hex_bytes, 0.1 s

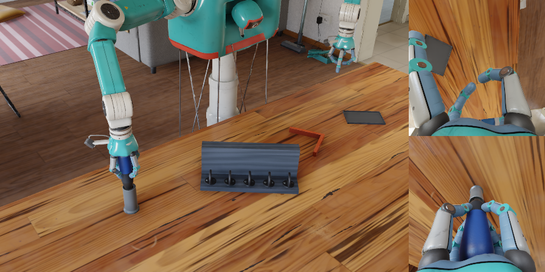R -224 800 1060, 1 100 0, 61 -1 80, 28, tips 0 -20 123, 20 0 122, 0 21 123, -22 0 122. L 555 772 1746, 0 100 0, -93 0 37, 10, tips 0 12 111, 96 0 108, 0 -12 111, -93 0 111. Base. Camera 1702, 0 54 84, 100 0 0

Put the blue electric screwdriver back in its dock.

8087FB810800800800E518008008008008007F4800800800800800800800800800800800800EAE800800800800800800800800800800800800800800800
